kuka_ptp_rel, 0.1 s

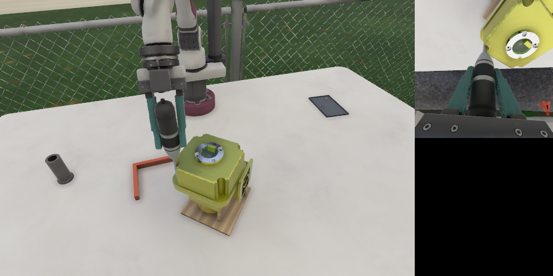R joints 15 26 82 -11 55 -23, 520 -130 264, 41 -5 -91, 16 99 1, 36. Camera 866 -125 561, -74 15 -65, 22 97 -4

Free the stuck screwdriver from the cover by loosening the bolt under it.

GRIP(0.0)
